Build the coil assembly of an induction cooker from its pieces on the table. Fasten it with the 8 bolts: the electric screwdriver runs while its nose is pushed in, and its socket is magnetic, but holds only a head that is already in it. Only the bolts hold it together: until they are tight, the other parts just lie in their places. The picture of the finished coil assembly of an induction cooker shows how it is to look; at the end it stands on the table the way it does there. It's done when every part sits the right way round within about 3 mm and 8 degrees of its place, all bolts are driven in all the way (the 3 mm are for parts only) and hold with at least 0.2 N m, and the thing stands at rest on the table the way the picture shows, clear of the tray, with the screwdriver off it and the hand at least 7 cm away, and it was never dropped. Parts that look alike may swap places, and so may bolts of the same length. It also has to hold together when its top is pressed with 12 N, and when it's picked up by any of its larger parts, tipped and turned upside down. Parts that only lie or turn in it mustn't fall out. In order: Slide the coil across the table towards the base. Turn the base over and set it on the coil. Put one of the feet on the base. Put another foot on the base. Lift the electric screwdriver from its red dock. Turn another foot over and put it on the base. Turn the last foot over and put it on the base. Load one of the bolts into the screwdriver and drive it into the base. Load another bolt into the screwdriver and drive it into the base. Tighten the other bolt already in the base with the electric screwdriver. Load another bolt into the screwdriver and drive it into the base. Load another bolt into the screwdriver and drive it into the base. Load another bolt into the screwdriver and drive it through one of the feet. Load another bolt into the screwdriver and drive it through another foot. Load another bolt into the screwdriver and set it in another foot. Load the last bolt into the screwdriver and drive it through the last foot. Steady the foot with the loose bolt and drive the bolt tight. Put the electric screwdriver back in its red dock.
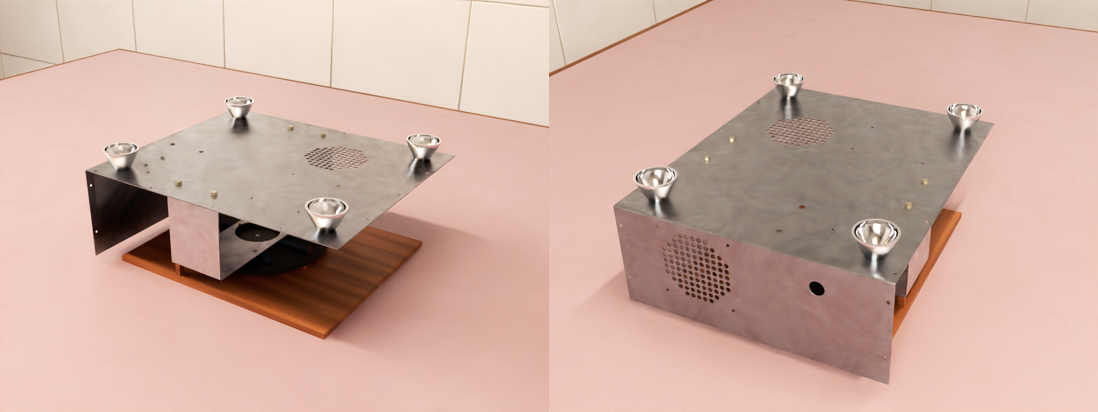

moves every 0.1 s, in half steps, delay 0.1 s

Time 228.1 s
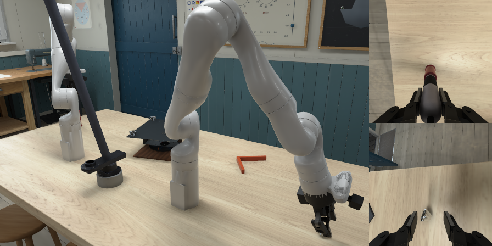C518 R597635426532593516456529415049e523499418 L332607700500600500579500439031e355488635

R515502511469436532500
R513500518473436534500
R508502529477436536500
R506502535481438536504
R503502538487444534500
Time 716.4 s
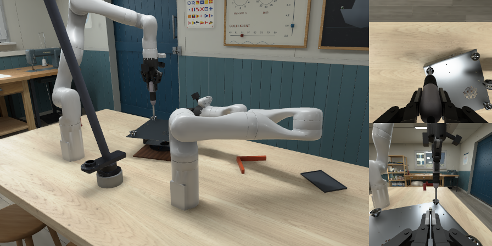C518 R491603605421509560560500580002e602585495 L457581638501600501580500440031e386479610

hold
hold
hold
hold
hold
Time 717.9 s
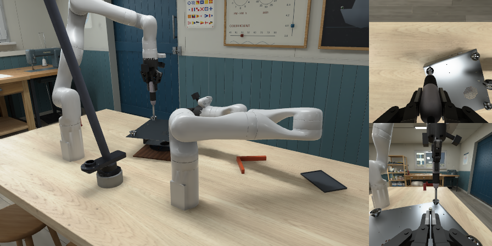C518 R491603605421509560560500580002e602585495 L457581637501600501580500440031e386479610

hold
L498508497
hold
hold
hold
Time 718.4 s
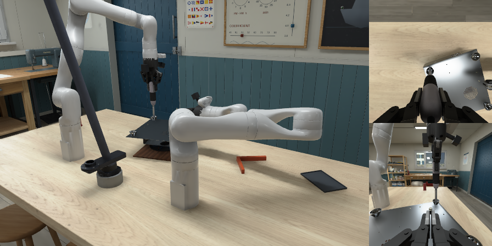C518 R491603605421509560560500580002e602585495 L457581638501600501580500440031e386479610

hold
hold
hold
hold
hold
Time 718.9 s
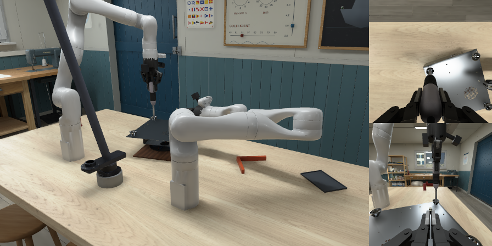C518 R491603605421509560560500580002e602585495 L457581637501600502580500439031e386479610

L498510497
hold
hold
hold
hold
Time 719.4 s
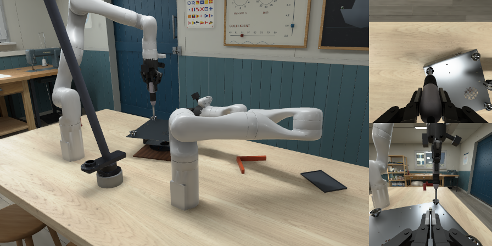C518 R491603605421509560560500580002e602585495 L457582637501600502580500440031e386479610

hold
hold
hold
hold
hold
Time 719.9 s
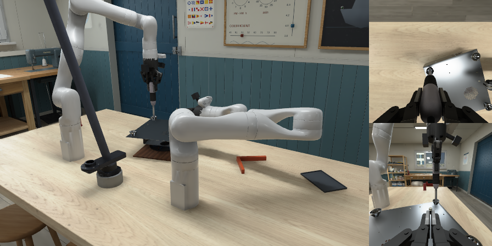C518 R491603605421509560560500580002e602585495 L457581637501600501580500440031e386479610

hold
hold
L499510498
L499510498
hold
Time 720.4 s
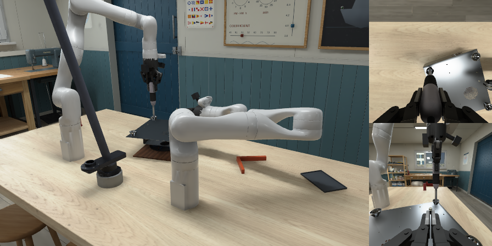C518 R491603605421509560560500580002e602585495 L457582638501600501580500440031e386479611

hold
hold
hold
hold
hold
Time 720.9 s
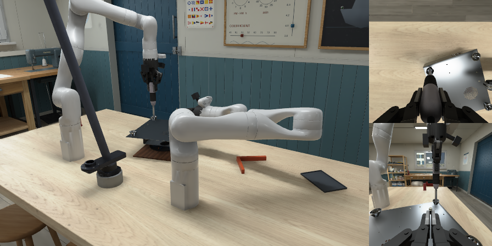C518 R491603605421509560560500580002e602585495 L457582638501600501580500440031e386479610

hold
hold
hold
hold
hold
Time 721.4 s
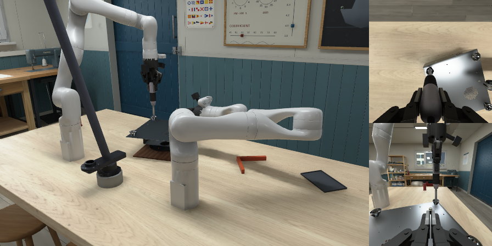C518 R491603605421509560560500580002e602585495 L457582638501600501580500440031e386479610

L499510498
hold
hold
hold
hold
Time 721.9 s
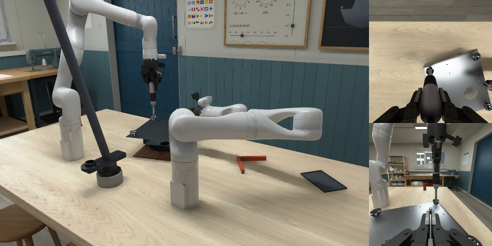C518 R491603605421509560560500580002e602585495 L457582638501600501580500440031e386479611

hold
hold
hold
hold
L498510497
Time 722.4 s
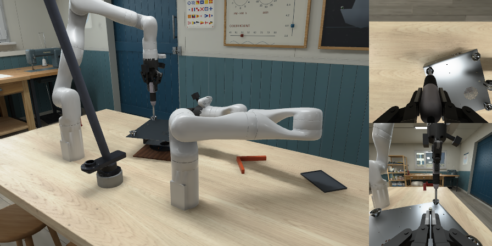C518 R491603605421509560560500580002e602585495 L457582638501600501580500440031e386479611

hold
L498510497
hold
hold
hold
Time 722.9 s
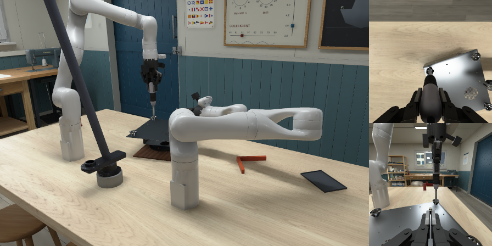C518 R491603605421509560560500580002e602585495 L457582638501600501580500440031e386479610

hold
hold
hold
hold
hold
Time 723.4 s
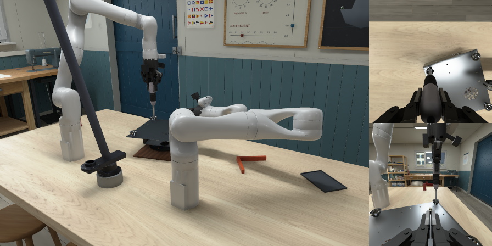C518 R491603605421509560560500580002e602585495 L457582638501600501580500440031e386479610

hold
hold
hold
hold
hold
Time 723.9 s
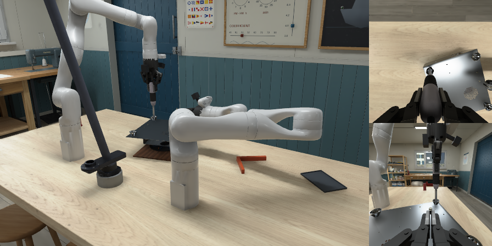C518 R491603605421509560560500580002e602585495 L457582638501600501580500440031e386479610

hold
hold
hold
hold
hold
